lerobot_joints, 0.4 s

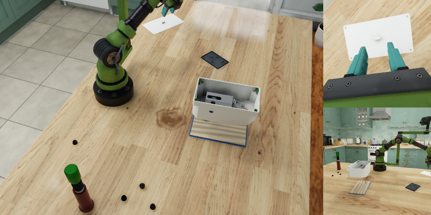R joints -55 53 37 70 -20 61 95, 50 573 89, -39 26 -89, 55 83 0, 44. Camera 497 -789 904, -22 63 -74, 94 34 0
{"j1.pos": -55.2, "j2.pos": 52.9, "j3.pos": 36.5, "j4.pos": 70.5, "j5.pos": -19.5, "j6.pos": 61.1, "j7.pos": 95.4, "grip.pos": 47}

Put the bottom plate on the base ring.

{"j1.pos": -57.5, "j2.pos": 55.5, "j3.pos": 37.2, "j4.pos": 68.8, "j5.pos": -21.3, "j6.pos": 59.4, "j7.pos": 98.6, "grip.pos": 41}
